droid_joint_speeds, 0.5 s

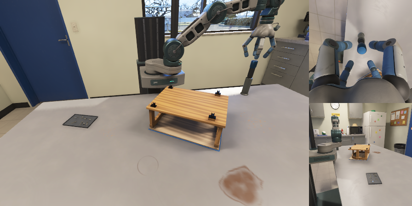R joints -32 -50 43 45 -5 92 121, 260 576 256, 0 0 -100, 82 -57 0, 70, tips 0 -45 158, 45 0 157, 0 45 158, -45 0 157. Torso joints 552. Base. Camera 1024 -125 448, -86 10 -51, 14 99 -4

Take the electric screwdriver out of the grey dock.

[0.19, -0.27, 0.13, 0.30, 0.28, -0.43, -0.21, 0.81, 0.000, 0.027, -0.008, -0.045, 0.000, -0.014, 0.000, -0.045, -0.014, 0.041, 0.000, -0.012, 0.007, 0.000, 0.000, 0.000]
